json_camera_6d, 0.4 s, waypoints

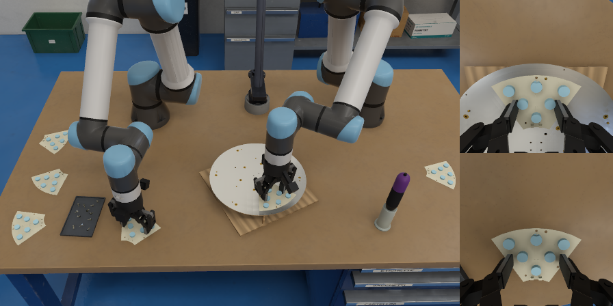R -281 215 1218, -1 72 70, 94 25 -24, 70. L 132 116 1247, 0 72 70, -88 33 -34, 57. Camera 1034, 0 -71 -70
{"right": {"position": [-0.281, 0.215, 1.218], "rotation": [0.341, -0.653, 0.676, 0.940, 0.246, -0.237], "gripper": 0.070}, "left": {"position": [0.132, 0.116, 1.247], "rotation": [0.474, 0.617, -0.628, -0.881, 0.328, -0.342], "gripper": 0.057}}

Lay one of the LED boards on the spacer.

{"right": {"position": [-0.281, 0.215, 1.218], "rotation": [0.329, -0.659, 0.676, 0.944, 0.235, -0.231], "gripper": 0.023}, "left": {"position": [0.132, 0.117, 1.247], "rotation": [0.473, 0.617, -0.628, -0.881, 0.328, -0.341], "gripper": 0.071}}
